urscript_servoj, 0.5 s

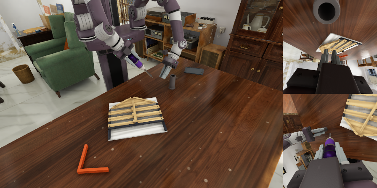R joints -3 22 27 97 59 45 -50, 457 -31 1051, 6 61 -79, 12 -79 -60, 35. L joints 14 38 48 73 65 46 15, 469 146 899, 14 -63 -77, 99 2 17, 14. Torso joints 785. Base. Camera 1147 -330 1423, -71 33 -63, 46 89 -5
servoj([-0.0601, 0.3789, 0.4755, 1.6910, 1.0213, 0.7808, -0.8650]) # right
rq_move(161) # right
servoj([0.2512, 0.6604, 0.8363, 1.2749, 1.1366, 0.7968, 0.2651]) # left
rq_move(218) # left
set_torso([0.785])
set_base([0.000, 0.000, 0.0000])

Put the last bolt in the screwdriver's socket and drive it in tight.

servoj([-0.1523, 0.4231, 0.4149, 1.7168, 0.6760, 0.5483, -0.5881]) # right
rq_move(255) # right
servoj([0.3683, 0.7866, 0.8008, 1.0337, 0.9466, 0.7479, -0.1672]) # left
set_base([0.000, 0.000, 0.0001])
